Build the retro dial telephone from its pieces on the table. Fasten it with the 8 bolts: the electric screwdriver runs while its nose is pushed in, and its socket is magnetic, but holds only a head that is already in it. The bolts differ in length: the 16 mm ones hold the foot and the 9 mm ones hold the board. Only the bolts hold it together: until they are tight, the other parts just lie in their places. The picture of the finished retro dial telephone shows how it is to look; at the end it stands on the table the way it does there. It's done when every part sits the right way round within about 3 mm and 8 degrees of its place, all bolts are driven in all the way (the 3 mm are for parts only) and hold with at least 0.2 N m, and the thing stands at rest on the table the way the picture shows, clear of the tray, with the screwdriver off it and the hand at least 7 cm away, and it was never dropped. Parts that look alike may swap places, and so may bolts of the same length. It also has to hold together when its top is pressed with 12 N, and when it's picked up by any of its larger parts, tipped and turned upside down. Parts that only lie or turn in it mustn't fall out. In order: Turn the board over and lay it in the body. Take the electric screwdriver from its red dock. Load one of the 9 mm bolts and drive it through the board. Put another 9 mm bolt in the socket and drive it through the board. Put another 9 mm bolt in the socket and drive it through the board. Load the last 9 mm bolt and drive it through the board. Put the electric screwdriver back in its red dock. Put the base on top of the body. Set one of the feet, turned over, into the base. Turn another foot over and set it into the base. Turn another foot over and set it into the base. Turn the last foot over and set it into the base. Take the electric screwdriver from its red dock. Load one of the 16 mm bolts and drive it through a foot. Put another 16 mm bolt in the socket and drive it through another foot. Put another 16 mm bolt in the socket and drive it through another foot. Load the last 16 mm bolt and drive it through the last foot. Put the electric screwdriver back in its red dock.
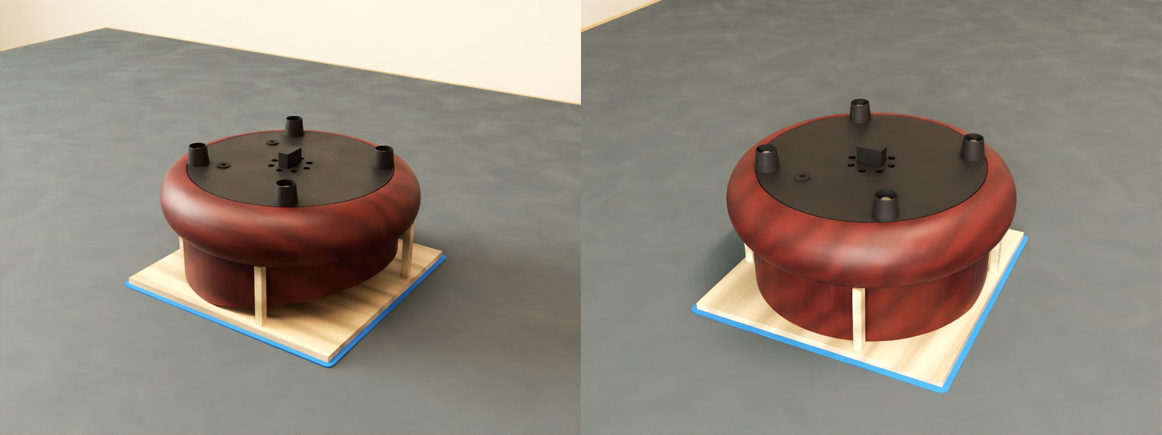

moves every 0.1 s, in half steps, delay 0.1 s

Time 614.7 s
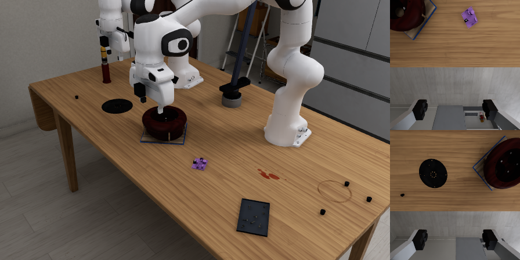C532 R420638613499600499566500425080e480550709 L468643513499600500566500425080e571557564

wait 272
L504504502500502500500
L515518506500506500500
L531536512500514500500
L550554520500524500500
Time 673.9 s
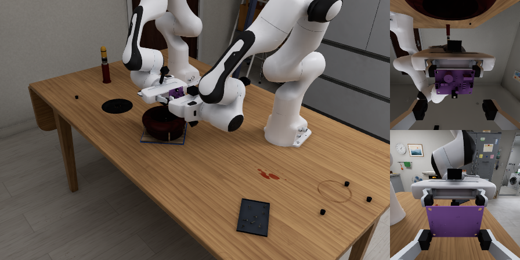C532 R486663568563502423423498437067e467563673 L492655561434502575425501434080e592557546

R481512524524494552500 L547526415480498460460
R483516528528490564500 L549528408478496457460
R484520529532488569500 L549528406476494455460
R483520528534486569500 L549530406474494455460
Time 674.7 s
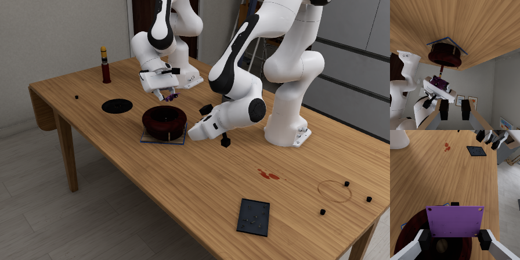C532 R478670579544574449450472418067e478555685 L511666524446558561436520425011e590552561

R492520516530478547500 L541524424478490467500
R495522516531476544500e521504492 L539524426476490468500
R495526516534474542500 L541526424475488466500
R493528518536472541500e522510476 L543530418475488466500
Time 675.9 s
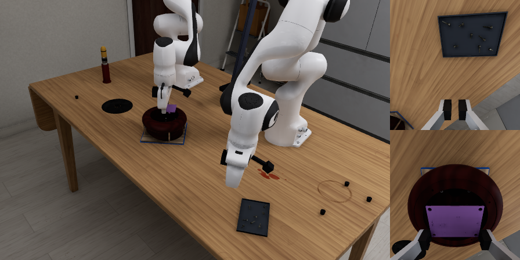C532 R474684586500600499493499400067e486559676 L539686471496600504474503403010e595560540

L520546460
L510536480497500500500
L499520496
hold
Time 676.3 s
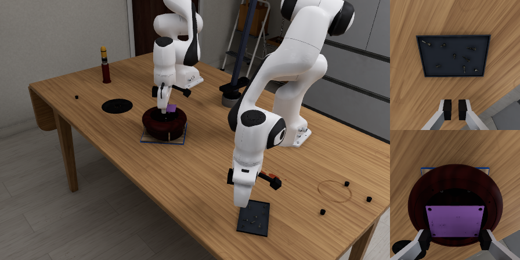C532 R474684586500600499493499400067e486559676 L544695462500600500476500403010e596566530

hold
hold
L500500500
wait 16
R498510501
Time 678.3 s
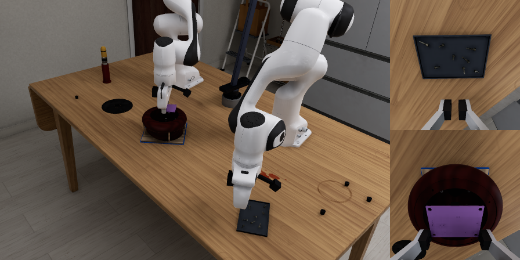C532 R474684586500600499493499400067e486559676 L544696462500600500476500403010e595567530

R494520502
R494530505
R497530502
R498530501
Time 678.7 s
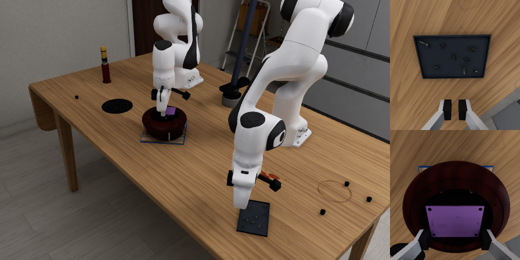C532 R473689587500600499493499400067e486561674 L544696462500600500476500403010e595567530

R497528500
R500526500
R501524502
R501522502
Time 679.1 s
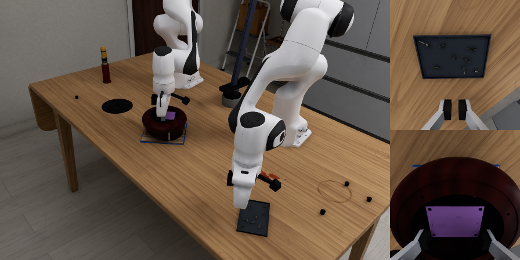C532 R473694587500600499493499400067e487563670 L544696462500600500476500403010e595567530

R500518500
R502512499
hold
hold
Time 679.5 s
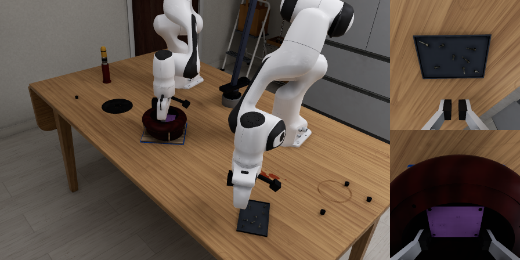C532 R473698587500600499493499400067e487565667 L544696462500600500476500403010e595567530

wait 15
R500504500
R500508500
R502508499
R502508499
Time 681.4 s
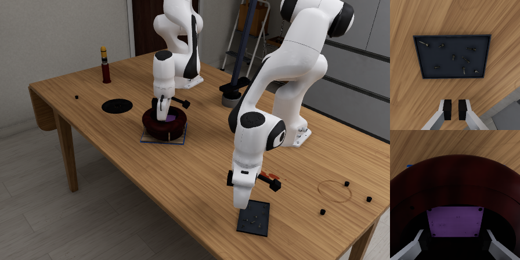C532 R473698587500600499493499400067e487565667 L544696462500600500476500403010e595567530

R502508499
R502508499
R503506498
R503506498
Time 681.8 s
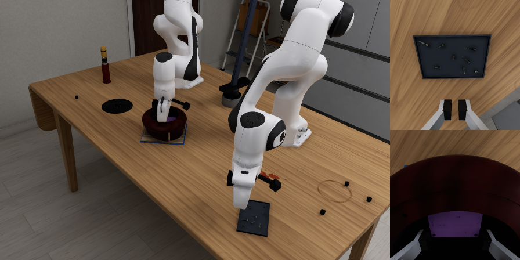C532 R474700586500600499493499400067e487566666 L544696462500600500476500403010e595567530

hold
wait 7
R499502498
hold
hold
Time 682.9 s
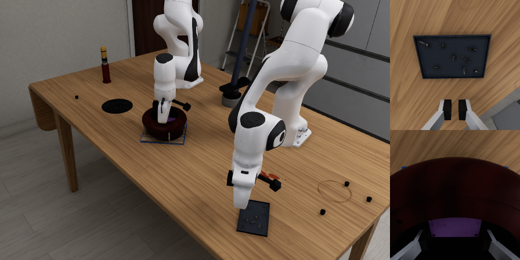C532 R474701586500600499493499400067e488567665 L544696462500600500476500403010e595567530

hold
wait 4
R500500500500500500514
R500500500498500501504
hold
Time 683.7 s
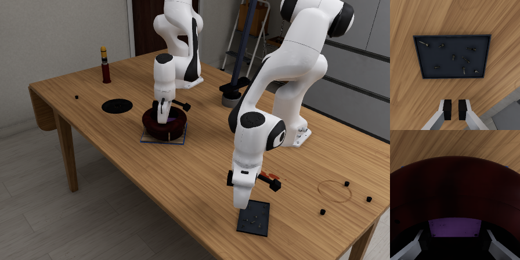C532 R474701586500600499493499400073e488567665 L544696462500600500476500403010e595567530

R500500500500500500500
hold
hold
hold
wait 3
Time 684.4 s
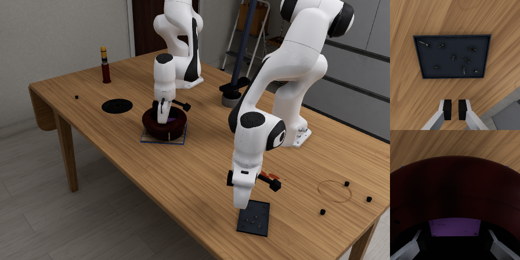C532 R474701586500600499493499400071e488567665 L544696462500600500476500403010e595567530

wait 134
R498498501 L502500499500484500500
R497494500 L505500496498462501503
R496488501 L508500494498440501503
R496484501 L512500493498426501503
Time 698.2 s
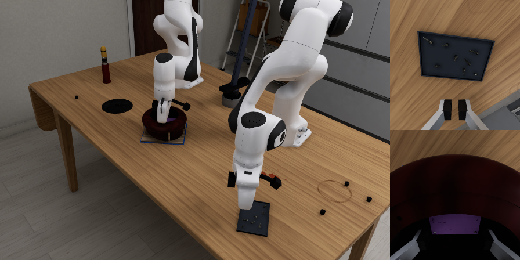C532 R474700586499600499493499400071e487567665 L544696461499600499494499400010e595567530

R497478500 L512498493498420501496
R500472500 L511498494498418501500
R500468500 L510500493498418501500
R497468500 L511500494497418502500
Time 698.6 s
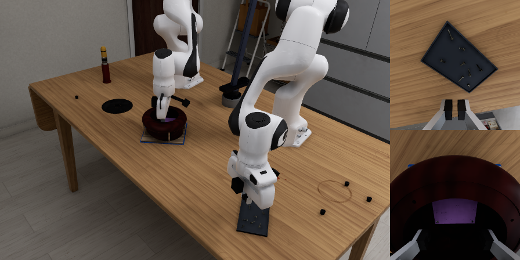C532 R473695586500600499493499400071e487565668 L546696460499600498552499414007e592566532

R491470502 L511500494497418502500
R484468505500498500500 L511502494497418502500
R462464516500496500500 L510504493498424501500
R439460526500492500485 L508506494500434503500
